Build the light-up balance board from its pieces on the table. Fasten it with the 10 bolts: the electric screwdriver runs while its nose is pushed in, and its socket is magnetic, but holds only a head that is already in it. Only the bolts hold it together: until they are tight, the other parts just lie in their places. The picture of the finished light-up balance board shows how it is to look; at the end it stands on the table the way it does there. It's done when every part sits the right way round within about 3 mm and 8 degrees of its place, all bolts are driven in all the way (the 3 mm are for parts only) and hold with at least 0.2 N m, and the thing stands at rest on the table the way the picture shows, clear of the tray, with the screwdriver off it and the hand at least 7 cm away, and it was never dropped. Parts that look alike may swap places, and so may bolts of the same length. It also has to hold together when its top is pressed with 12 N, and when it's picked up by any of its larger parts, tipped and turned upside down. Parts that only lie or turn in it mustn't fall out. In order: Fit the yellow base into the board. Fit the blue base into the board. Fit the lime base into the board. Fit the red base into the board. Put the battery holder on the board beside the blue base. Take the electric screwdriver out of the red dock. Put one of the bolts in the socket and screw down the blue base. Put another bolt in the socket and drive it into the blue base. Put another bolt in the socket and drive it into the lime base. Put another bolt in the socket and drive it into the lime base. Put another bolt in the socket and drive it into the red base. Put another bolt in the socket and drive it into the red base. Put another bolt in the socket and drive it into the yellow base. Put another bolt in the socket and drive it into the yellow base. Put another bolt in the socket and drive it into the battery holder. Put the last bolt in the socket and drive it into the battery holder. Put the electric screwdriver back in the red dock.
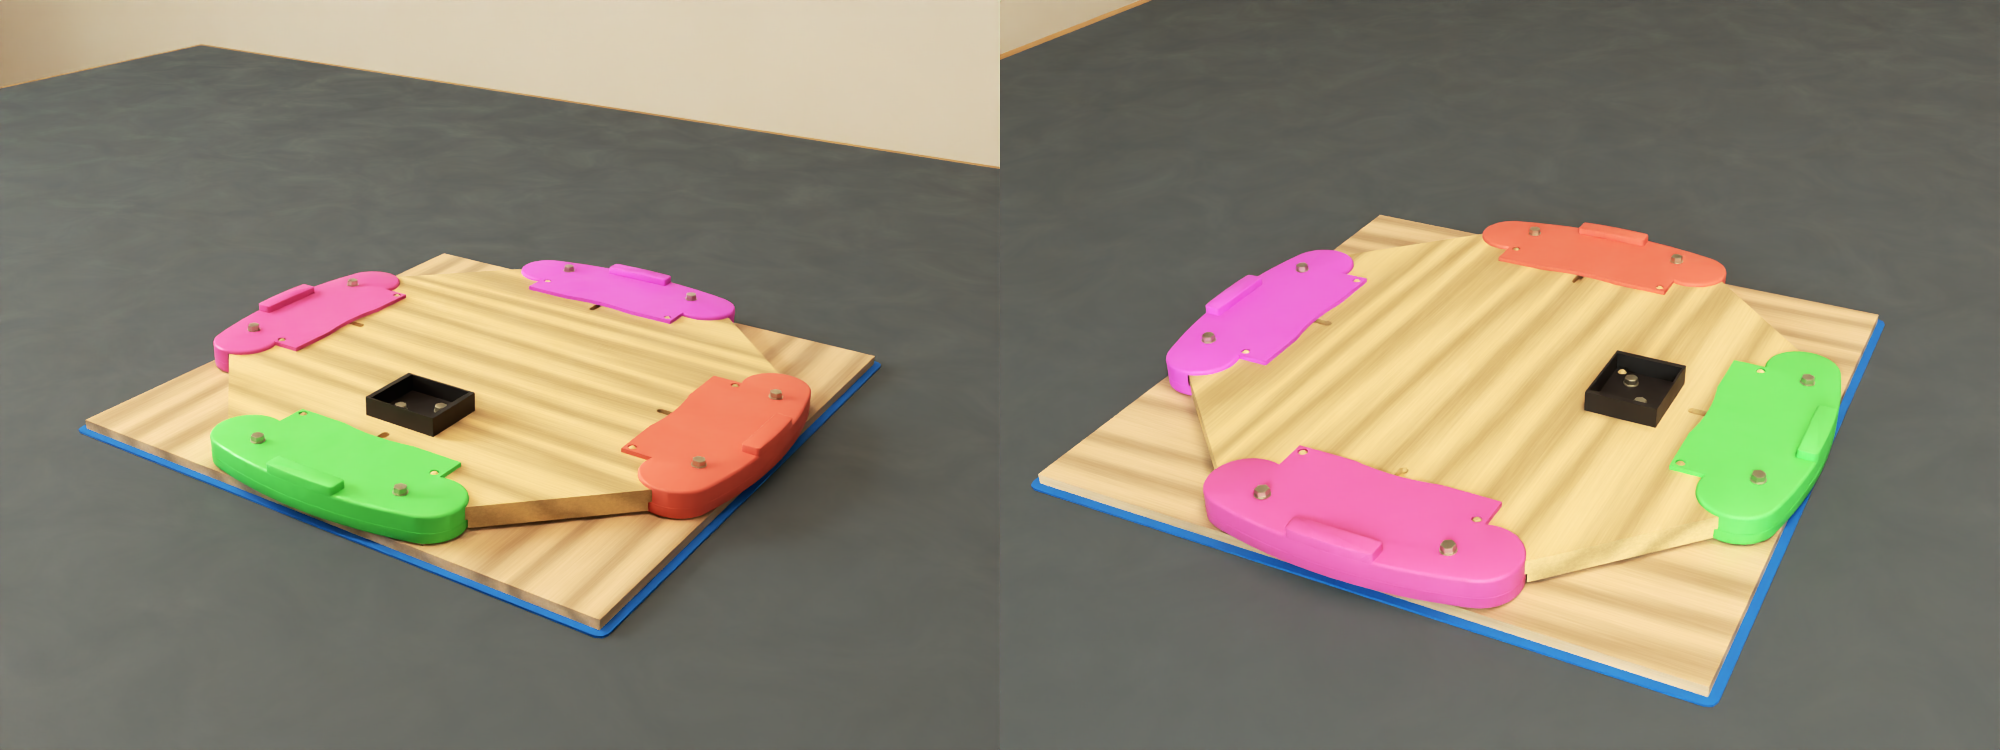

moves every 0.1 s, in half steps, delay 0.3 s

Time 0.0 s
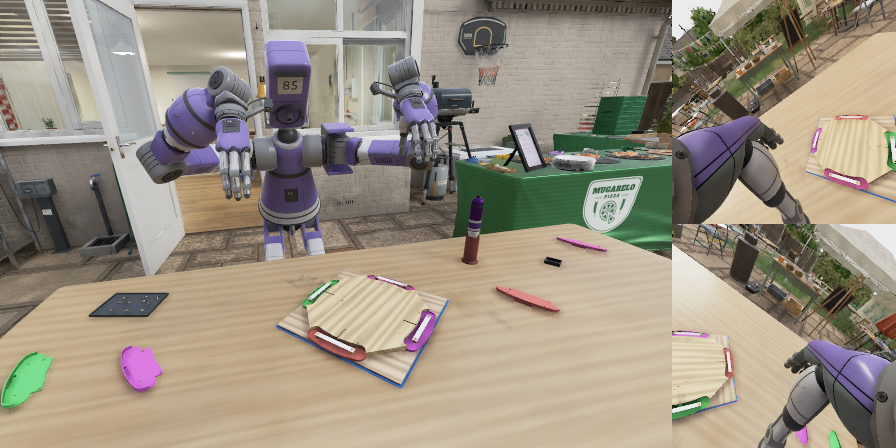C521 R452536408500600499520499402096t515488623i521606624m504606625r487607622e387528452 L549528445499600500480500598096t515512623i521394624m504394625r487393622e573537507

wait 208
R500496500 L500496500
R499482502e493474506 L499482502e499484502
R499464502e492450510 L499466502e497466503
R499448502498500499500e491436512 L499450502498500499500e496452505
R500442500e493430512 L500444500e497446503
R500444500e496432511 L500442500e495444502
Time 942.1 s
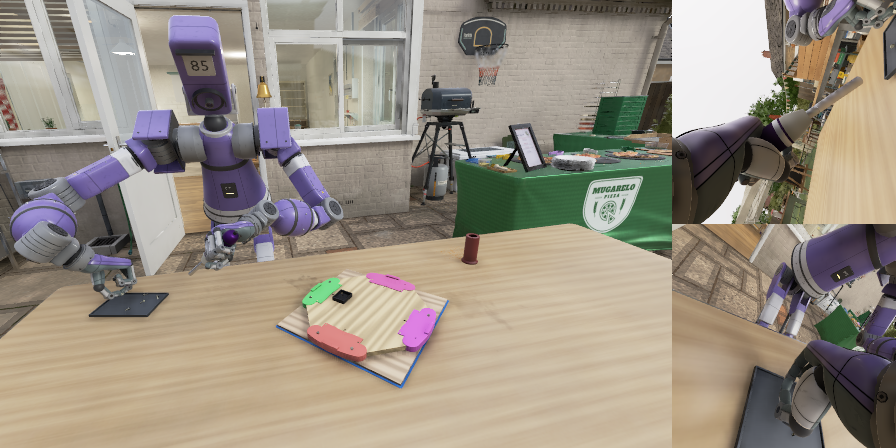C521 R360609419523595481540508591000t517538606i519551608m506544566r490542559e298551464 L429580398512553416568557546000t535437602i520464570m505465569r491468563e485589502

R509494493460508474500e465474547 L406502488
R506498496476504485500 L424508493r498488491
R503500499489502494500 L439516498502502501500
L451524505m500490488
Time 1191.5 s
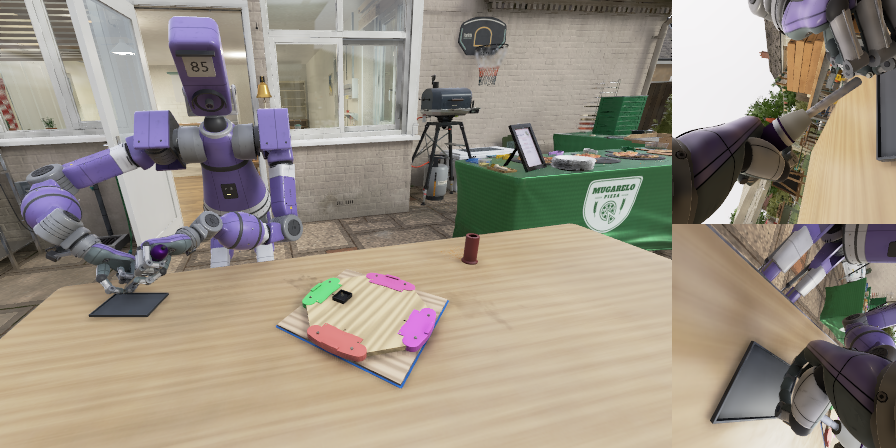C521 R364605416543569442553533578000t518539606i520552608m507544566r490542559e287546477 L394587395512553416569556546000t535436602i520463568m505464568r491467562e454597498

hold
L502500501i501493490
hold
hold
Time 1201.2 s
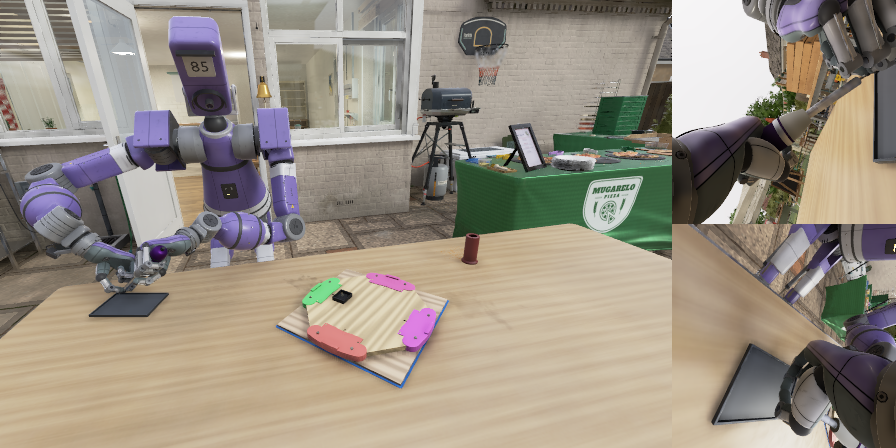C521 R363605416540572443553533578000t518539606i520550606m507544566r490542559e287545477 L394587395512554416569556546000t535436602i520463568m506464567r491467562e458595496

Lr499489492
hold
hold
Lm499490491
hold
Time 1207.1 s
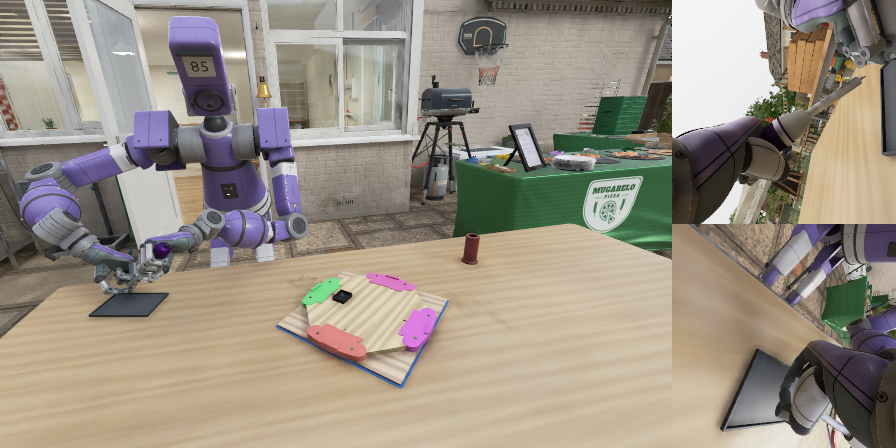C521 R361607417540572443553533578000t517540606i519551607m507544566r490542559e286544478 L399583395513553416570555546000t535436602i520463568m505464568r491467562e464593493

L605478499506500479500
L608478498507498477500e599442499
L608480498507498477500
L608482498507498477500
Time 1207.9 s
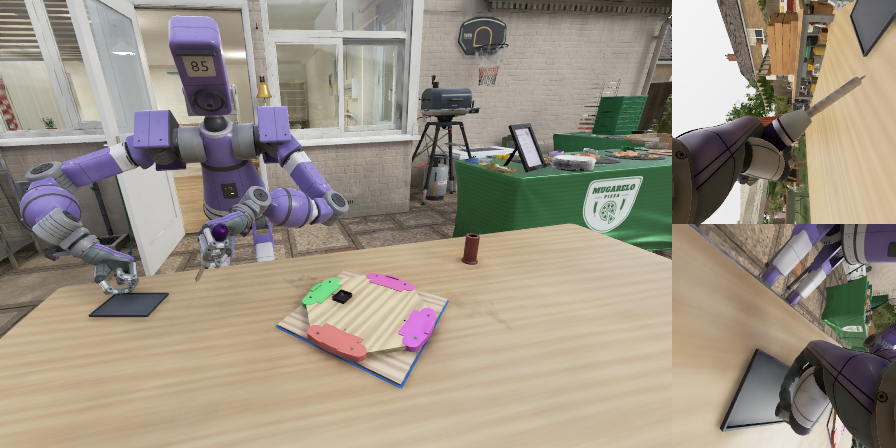C521 R361607417540572443553533578000t517540606i519551607m507544566r490542559e286544478 L442575394530552420582530549000t535436602i520463568m505464568r491467562e501573495

L606484501489498477500m500490492
L611486501488498476500
L613486500484498475500
L611486499484498475500r499489492
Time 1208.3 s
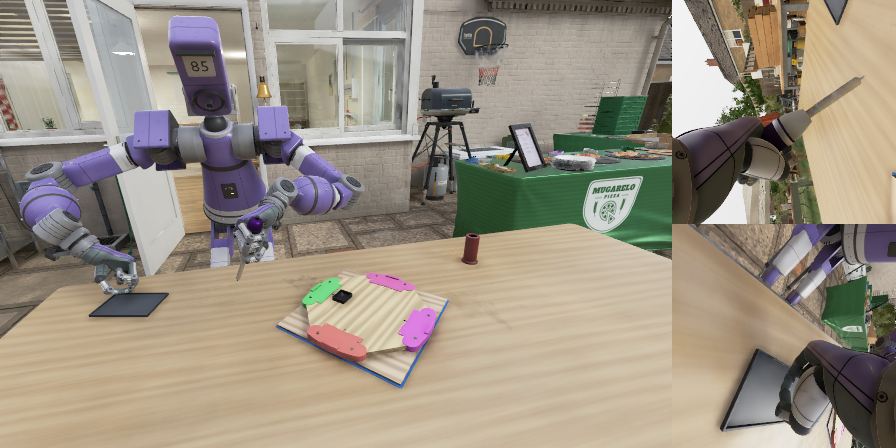C521 R361607417540572443553533578000t517540606i519551607m507544566r490542559e286544478 L464571394539544419585517550000t535436602i520463568m506464567r491467562e513563503

L607484500484498475500
L605484499486496475500
L596488500487496478500
L590492500486498480500
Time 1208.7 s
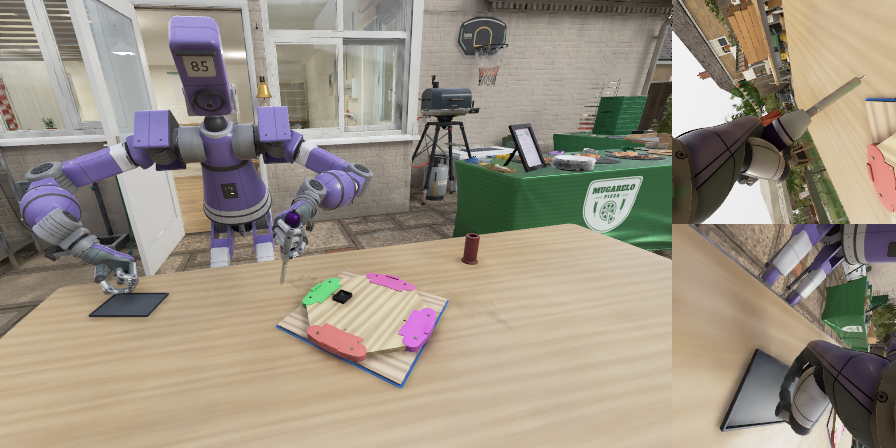C521 R361607417540572443553533578000t517540606i519551607m507544566r490542559e286544478 L487568394547526416586507550000t535436602i520463568m506464567r491467562e520555513

L568502500490498486500
L542516501495498492500
L516520502m499490492
L506518502501500498500
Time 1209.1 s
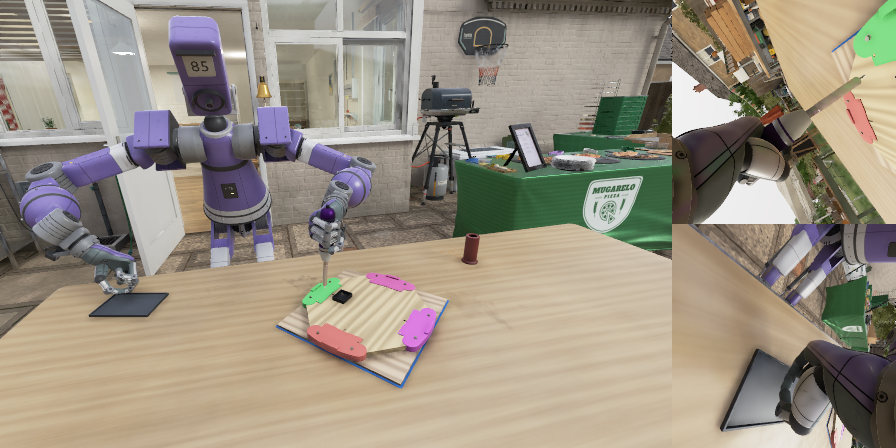C521 R361607417540572443553533578000t517540606i519551607m507544566r490542559e286544478 L507565394551510414586498551000t535436602i520463568m506464567r491467562e522554519

L502510501
L500506500
hold
hold
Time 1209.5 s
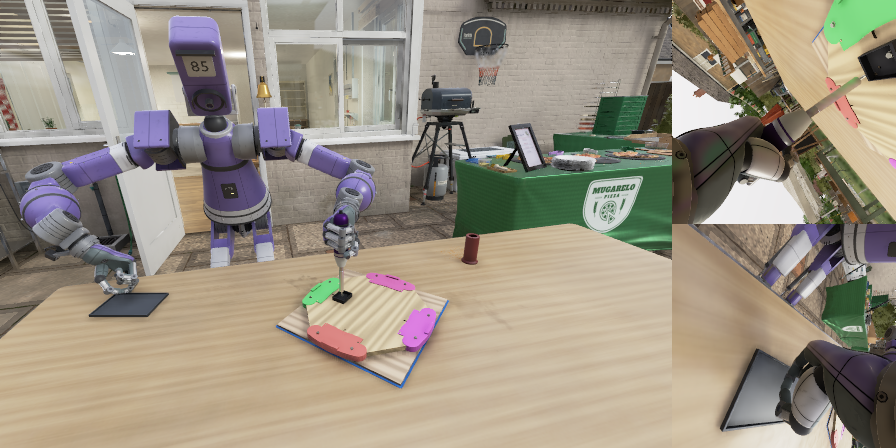C521 R361607417540572443553533578000t517540606i519551607m507544566r490542559e286544478 L511569394551507414586496551000t535436602i520463568m505464567r491467562e521557520

L499500502m500490492
hold
L500500500
hold
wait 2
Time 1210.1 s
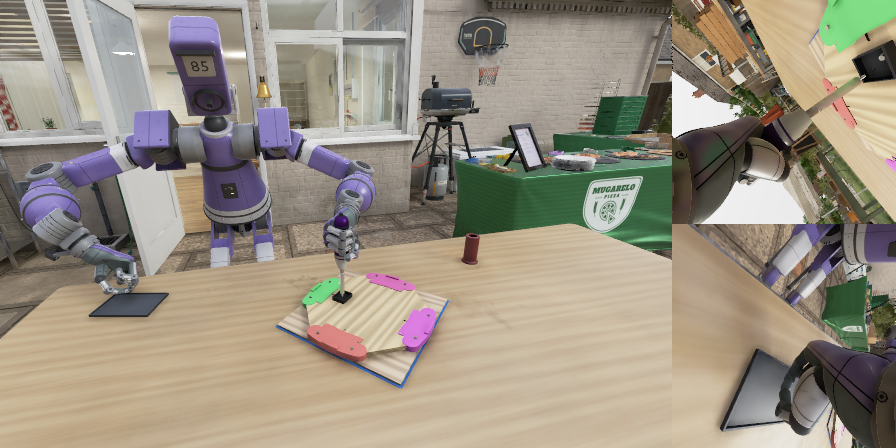C521 R361607417540572443553533578000t517540606i519551607m507544566r490542559e286544478 L511569394552507415586496551000t535436602i520463568m505464567r491467562e520557520

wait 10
Lr500489493
hold
hold
Lm501490492
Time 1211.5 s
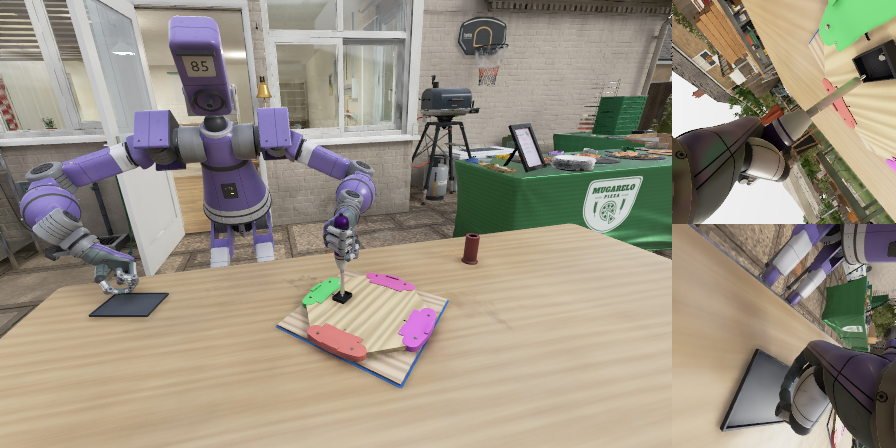C521 R361607417540572443553533578000t517540606i519551607m507544566r490542559e286544478 L511569394552507415586496551000t535436602i520463568m505464568r491467562e520557520

hold
Li501493489
hold
Lr499489492
Lm499490491
hold
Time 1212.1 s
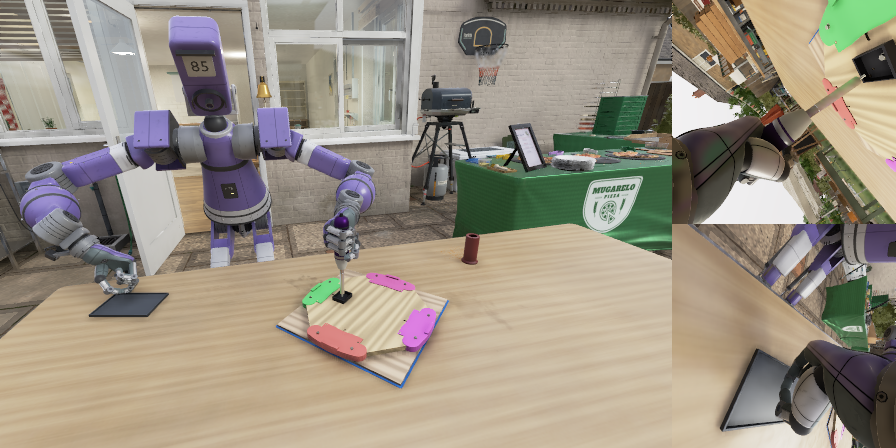C521 R361607417540572443553533578000t517540606i519551607m507544566r490542559e286544478 L511569394552507415586496551000t535436602i520463568m506463568r491467562e520557520

hold
Lr498490492
hold
L499500502
L499504502
L499508504
L501510503
L499510502
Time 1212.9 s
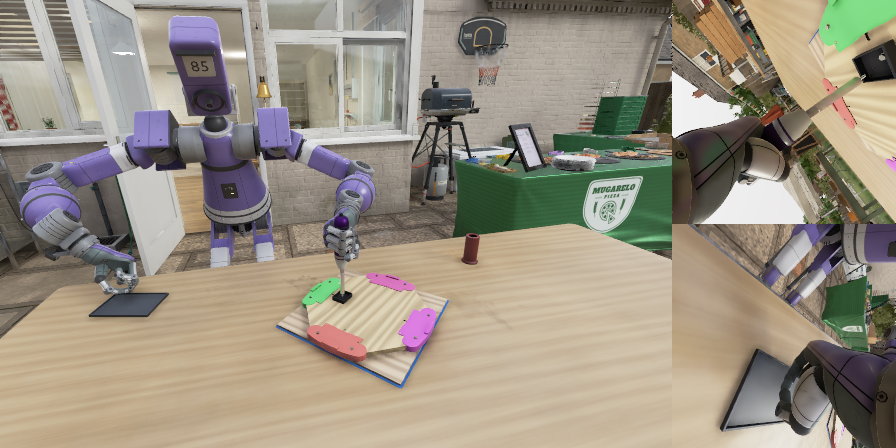C521 R361607417540572443553533578000t517540606i519551607m507544566r490542559e286544478 L511569394552507415586496551000t535436602i520463568m505464567r490467562e520557520

L500508500
L500506500i500493489r500489492
L500504500
L500504500
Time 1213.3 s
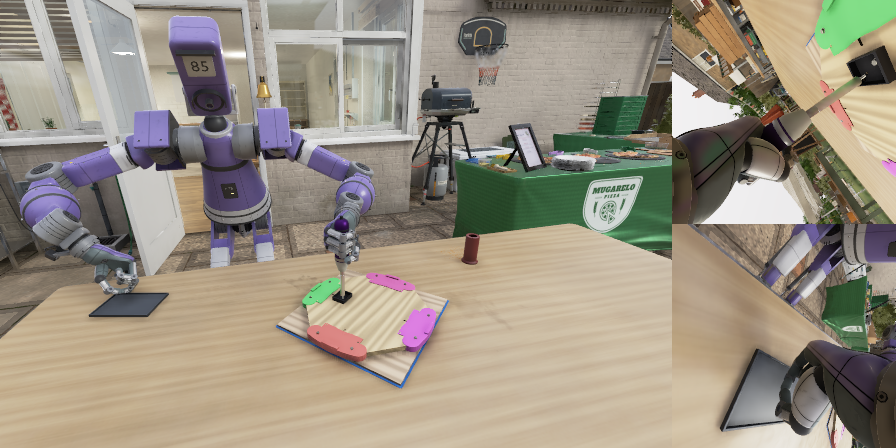C521 R361607417540572443553533578000t517540606i519551607m507544566r490542559e286544478 L511571395552507415586496551000t535436602i520463568m505464567r490467562e520559521

L500506500
hold
L499506502
L499506502
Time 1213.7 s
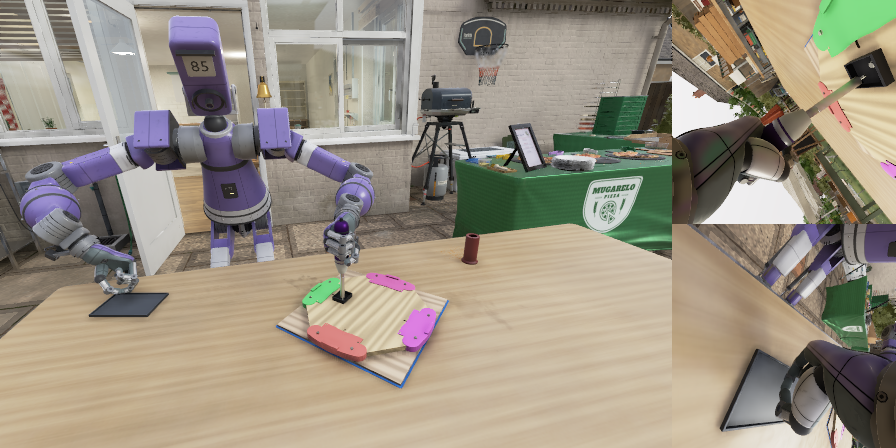C521 R361607417540572443553533578000t517540606i519551607m507544566r490542559e287544478 L511572394551507415586496551000t535436602i520463568m505464567r491467562e519559520

hold
hold
Li501493490
hold
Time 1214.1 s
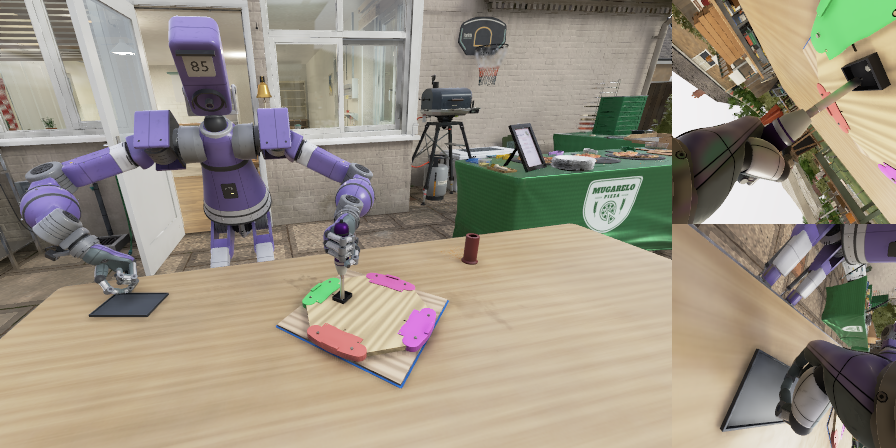C521 R361607417540572443553533578000t517540606i519551607m507544566r490542559e286544478 L511573395552507415586496551000t535436602i520463568m505464567r491467562e519560521

hold
Lm501490492
hold
hold
Lr499490492
hold
Lm499490492
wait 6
L500504500i501493489r498490492
L500510500
L499518502
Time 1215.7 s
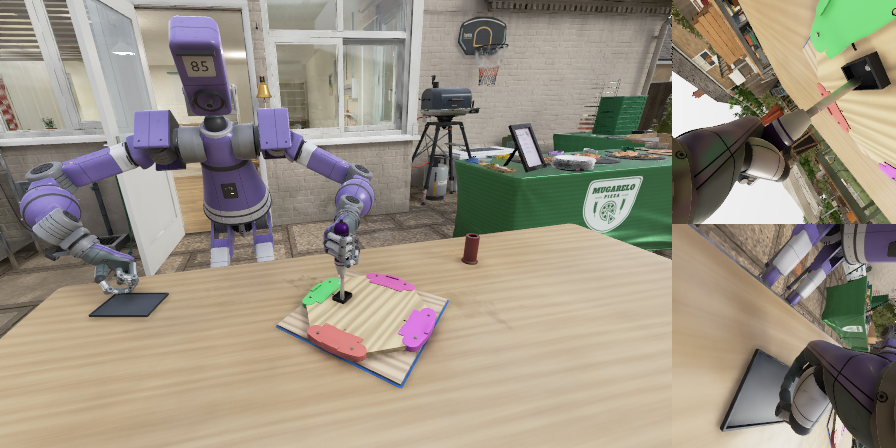C521 R361607417540572443553533578000t517540606i519551607m507544566r490542559e286544478 L511573395552507415586496551000t535436602i520463568m505464568r491467562e519560521

L499520502
L500516500
Lr500489492
L499514502500500500500
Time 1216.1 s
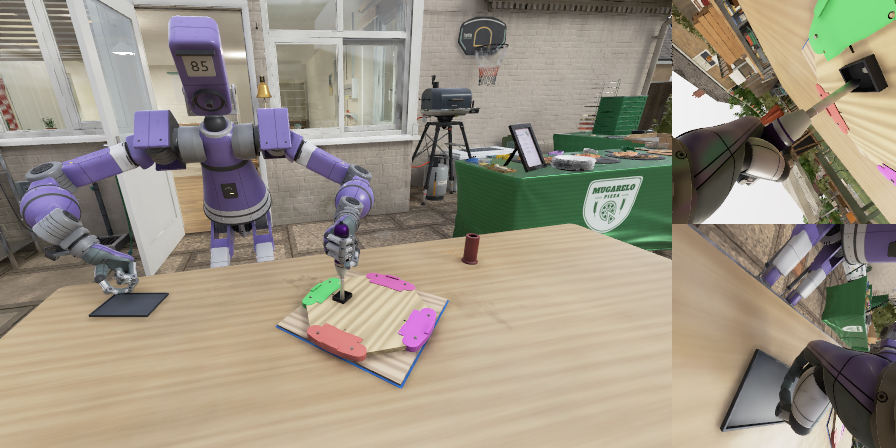C521 R361607417540572443553533578000t517540606i519551607m507544566r490542559e286544478 L511575395551507415586497551000t535436602i520463568m505464567r490467562e518561521

L499514502
Lm501490491
hold
hold
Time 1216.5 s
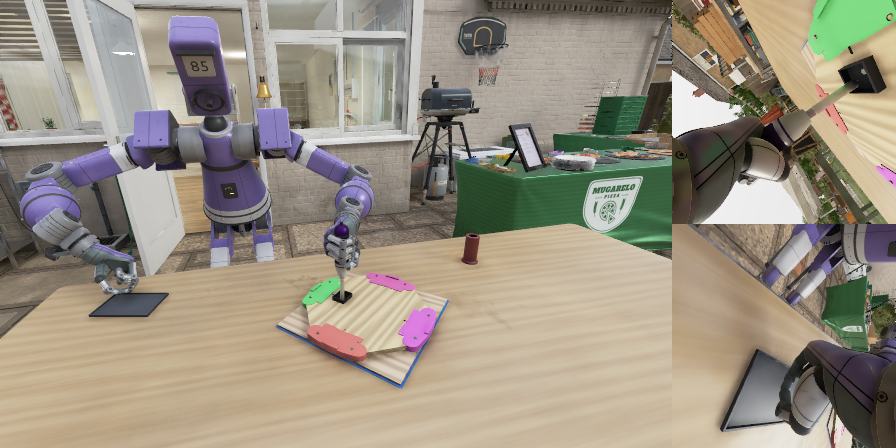C521 R361607417540572443553533578000t517540606i519551607m507544566r490542559e287544478 L511575395552507415586497551000t535436602i520463568m505464567r491467562e518561521

hold
L499512502
L499510502
Lm500490492
